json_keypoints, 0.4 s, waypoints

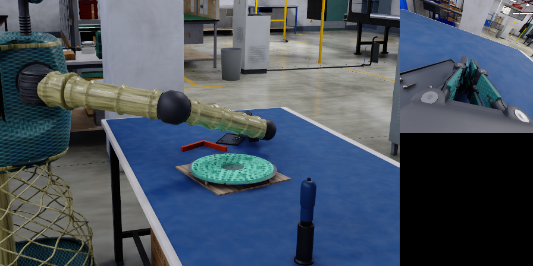R 900 -174 33, 1 96 -27, 100 -1 0, 6. Base. Camera -30 -2162 646, 33 90 -27, 94 -35 0
{"arm": {"points": [898.2, -289.2, 65.8, 886.9, -173.5, 33.5, 912.8, -173.8, 33.5]}, "base": [0.0, 0.0, 0.000]}

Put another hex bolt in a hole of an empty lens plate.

{"arm": {"points": [895.7, -291.9, 110.5, 887.5, -176.5, 76.8, 907.6, -176.8, 76.9]}, "base": [0.0, 0.1, 0.000]}
